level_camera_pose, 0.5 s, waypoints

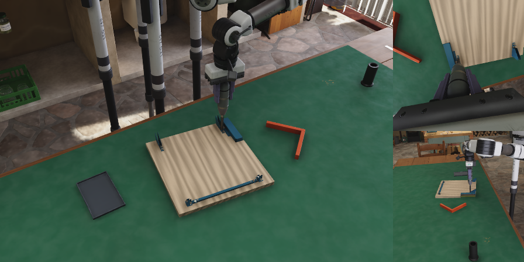R 85 741 980, 0 100 -1, -92 0 -39, 35. Base. Camera 896, 0 67 74, 100 0 0
R521685495500600499408500461035 B500500500

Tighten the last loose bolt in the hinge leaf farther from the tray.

R521686495500600500408500461000
